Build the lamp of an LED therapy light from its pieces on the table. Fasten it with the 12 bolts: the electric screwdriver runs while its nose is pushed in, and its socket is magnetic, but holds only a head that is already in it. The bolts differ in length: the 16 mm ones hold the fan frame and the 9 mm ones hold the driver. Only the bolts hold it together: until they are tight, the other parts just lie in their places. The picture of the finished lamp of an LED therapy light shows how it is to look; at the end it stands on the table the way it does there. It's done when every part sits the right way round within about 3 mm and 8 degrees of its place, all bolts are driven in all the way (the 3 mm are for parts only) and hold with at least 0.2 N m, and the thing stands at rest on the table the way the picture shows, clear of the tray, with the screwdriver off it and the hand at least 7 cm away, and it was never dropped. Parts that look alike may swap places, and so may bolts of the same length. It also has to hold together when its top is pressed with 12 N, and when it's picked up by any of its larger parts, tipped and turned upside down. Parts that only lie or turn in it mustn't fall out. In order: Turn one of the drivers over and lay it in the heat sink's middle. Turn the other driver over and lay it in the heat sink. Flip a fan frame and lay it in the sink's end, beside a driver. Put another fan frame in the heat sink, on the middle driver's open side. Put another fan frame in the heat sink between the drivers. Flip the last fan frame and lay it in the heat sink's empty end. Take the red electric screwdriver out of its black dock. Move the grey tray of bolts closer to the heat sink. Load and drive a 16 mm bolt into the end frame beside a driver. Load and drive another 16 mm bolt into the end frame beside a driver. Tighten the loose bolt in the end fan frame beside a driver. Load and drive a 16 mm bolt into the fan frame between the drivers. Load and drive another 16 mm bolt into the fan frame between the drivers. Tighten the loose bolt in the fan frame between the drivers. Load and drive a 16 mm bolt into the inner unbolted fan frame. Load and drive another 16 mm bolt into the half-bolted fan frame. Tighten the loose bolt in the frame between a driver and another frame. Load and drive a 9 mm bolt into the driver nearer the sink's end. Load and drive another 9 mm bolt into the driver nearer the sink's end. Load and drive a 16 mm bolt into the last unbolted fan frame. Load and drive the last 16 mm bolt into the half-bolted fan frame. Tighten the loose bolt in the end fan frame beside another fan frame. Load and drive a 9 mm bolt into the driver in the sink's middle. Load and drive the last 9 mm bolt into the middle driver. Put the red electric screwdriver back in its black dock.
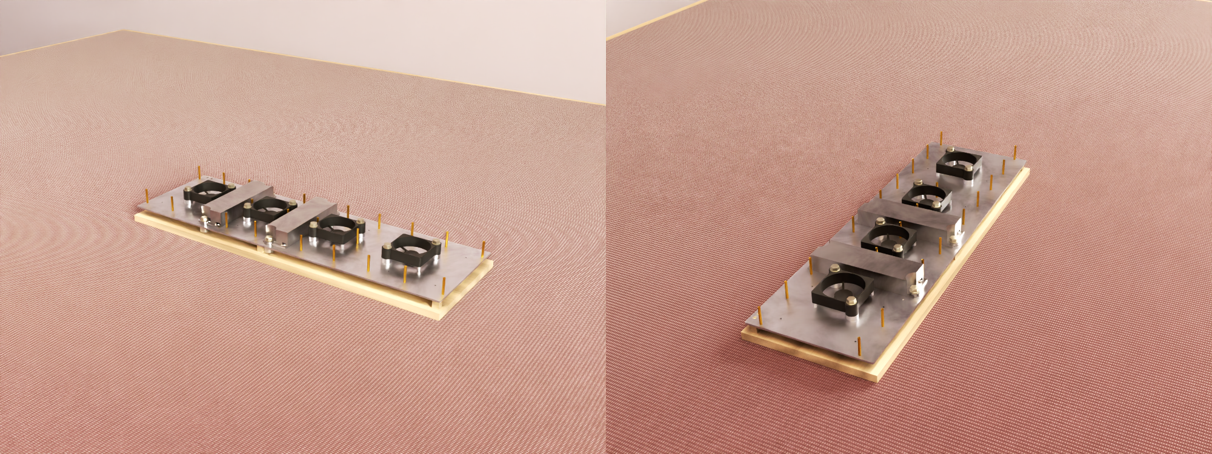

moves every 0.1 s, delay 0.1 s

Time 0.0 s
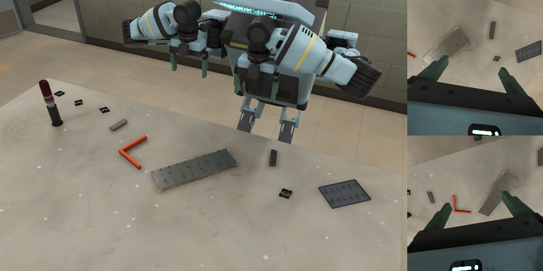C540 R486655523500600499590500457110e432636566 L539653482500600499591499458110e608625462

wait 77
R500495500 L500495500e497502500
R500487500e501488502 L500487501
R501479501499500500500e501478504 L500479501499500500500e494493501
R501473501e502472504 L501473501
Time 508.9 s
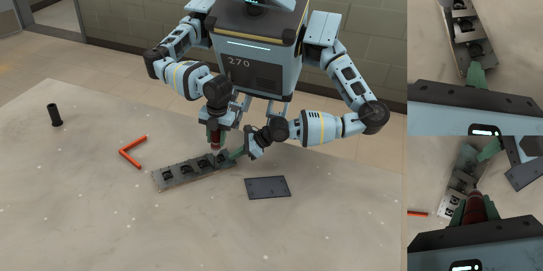C540 R509694472499600499591500460036e457647529 L523725486425566504507501600000e640675481

hold
R500506500
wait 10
R500504501
R500502501
R500500501
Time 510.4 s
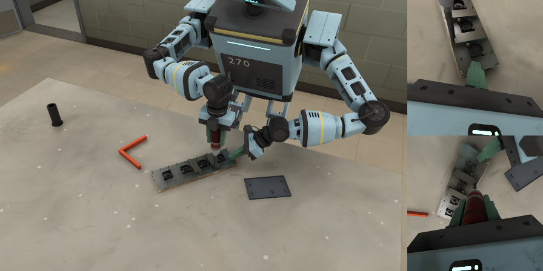C540 R509694472499600499591500460036e457647529 L523725486425566504507501600000e640675481

R500499500
R500498500
R500497501
R500494501
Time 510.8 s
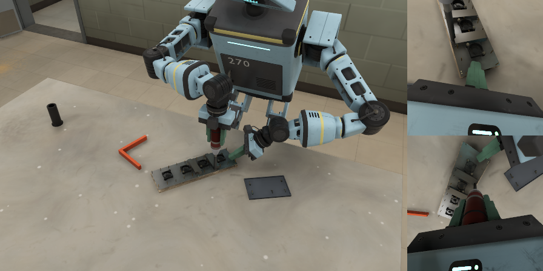C540 R509693472499600499591500459036e457647529 L523725486425566504507501600000e640675481

R500491501
R500490501
R500492501
R500494501
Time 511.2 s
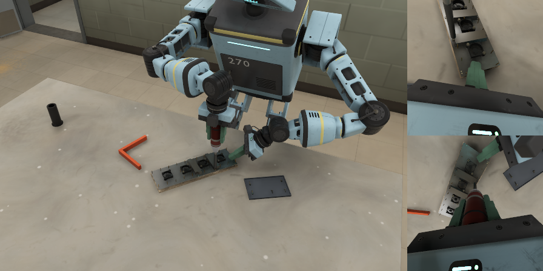C540 R509690473499600499591500459036e457645529 L523725486425566504507501600000e640675481

hold
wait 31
L501503500
R500495500 L503494500
R499489501 L505483498500500498514
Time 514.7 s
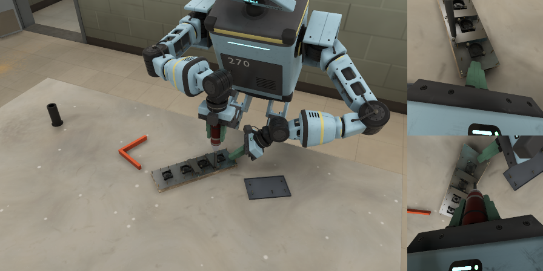C540 R509689472500600500591500459036e457645529 L524724486426567504507501600000e641675481

R499482502 L511477494496503497510
R500480504499500499500 L518481490492507494500
R505481510498502495500 L522490481486514489500
R510484518497504491500 L523498473481521484500
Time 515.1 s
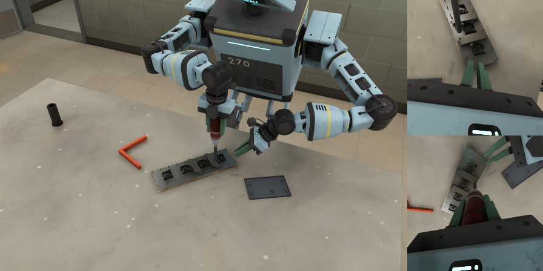C540 R510682475503600498591497458036e455642530 L530717481433574504518512598010e644665479

R512488525496504489500 L522501468480524482500
R513490528495504488500 L522502467481526482500
R514491529495505487500e476509517 L524502468483528482500e489479490
R515491529496505486500 L525502468485529481500
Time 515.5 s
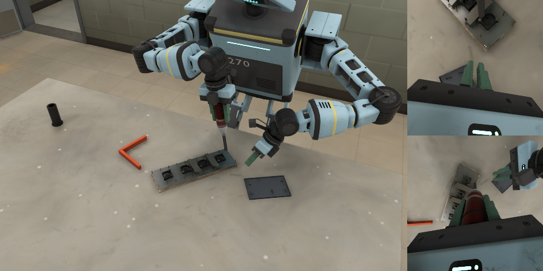C540 R515677486520597489586478453036e445645536 L540717467456590502558527577010e640656475

R515492528496504487500 L525501468487529481500
R513492526497504488500 L524501469489530481500
R511492523497504489500 L524500468491531482500
R509493520498503490500 L523501469493530482500
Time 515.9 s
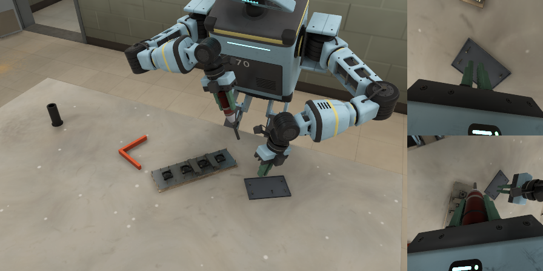C540 R521674497536592482577460450036e438650543 L551718453483599500591516538010e634650472

R507495516498502492500 L520507474496525485500
R506495512499502494500 L515513482498519488500
R504496508499501495500 L509514491499511493500
R503497505 L503511497
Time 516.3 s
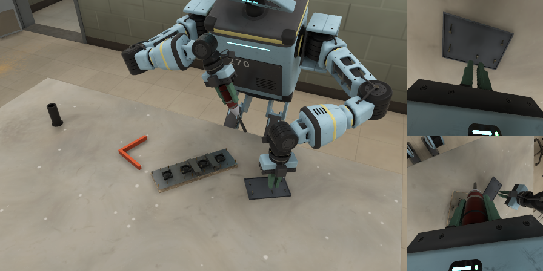C540 R524672503545587479571451449036e435653546 L558722445500600499599500510010e629650470

L500507500
R501499501500500499500 L500504500
L500503500
hold
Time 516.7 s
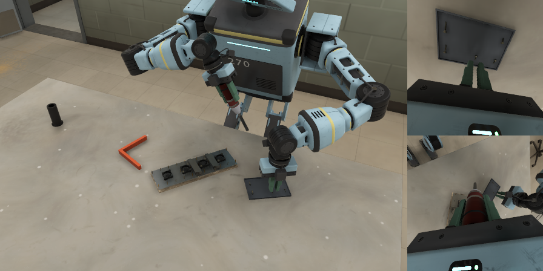C540 R524672503546586479570450449036e435653546 L558724445500600499600500510010e629651470

L500501500
Le499496500
hold
hold
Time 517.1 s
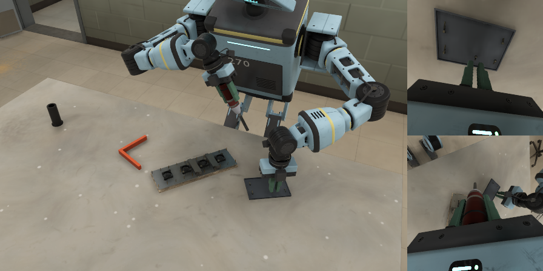C540 R524672503546586479570450449036e434653547 L558724445500600498600500510010e628650470

L500501501
hold
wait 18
L500501500
L500503500
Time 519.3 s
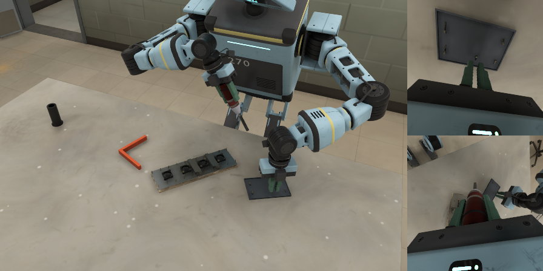C540 R524672503546586479570450449036e434653547 L558724445500600499600500510010e628650470

L500505499
L500505499
L500505500
L500505501
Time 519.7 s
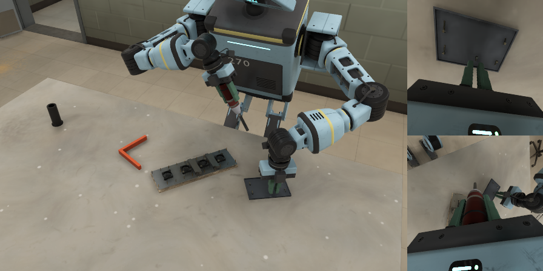C540 R524672503546586479570450449036e434653547 L558727444500600499600500510010e628651470

L501505501
L500505501
L500505500
L500505500
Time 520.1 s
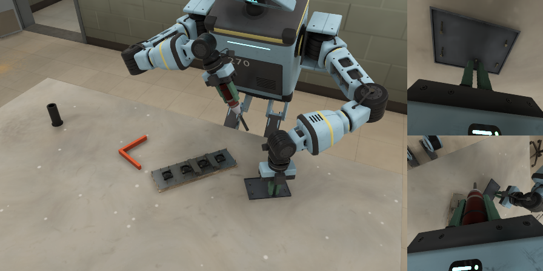C540 R524672503546586479570450449036e434653547 L558729445500600499600500510010e627652470

L500504500
hold
hold
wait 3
L500501500501500500490
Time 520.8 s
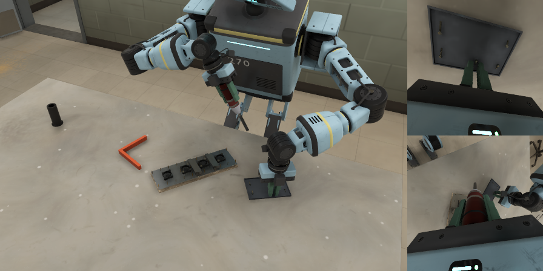C540 R524672503546586479570450449036e434653547 L558730445500600499600500510010e627653470

hold
hold
hold
hold
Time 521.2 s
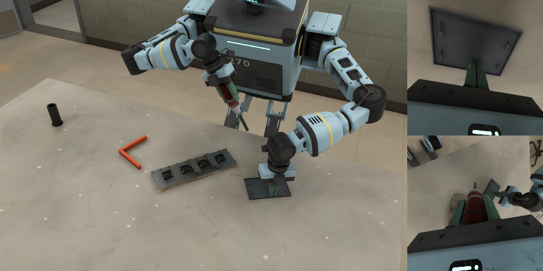C540 R524672503546586479570450449036e434653547 L558730445500600500600500510002e627653470

hold
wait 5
L501495500
L500487500
L499477500
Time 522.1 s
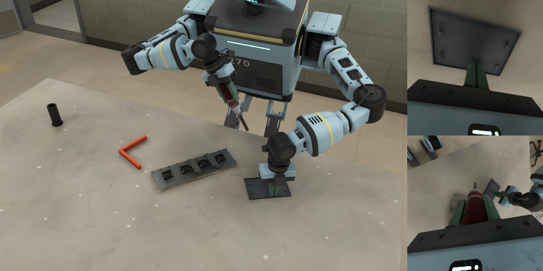C540 R524672503546586479570450449036e434653547 L558728445500600500600500510002e628652470

L499470501500499500500
L497474513503492505500
L493484530507483512500
L492492541511476516500
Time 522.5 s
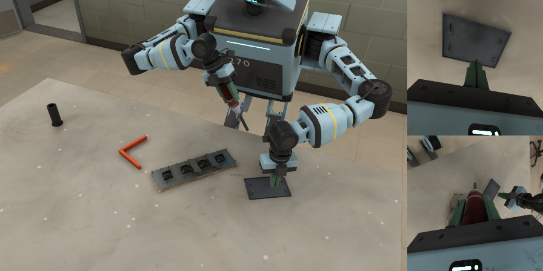C540 R524672503546586479570450449036e434653547 L557718449495600502598505518002e633649472

L491494544513474516500
L491494545515474516500e530506513
L491494545517475516500
L492494544519476515500
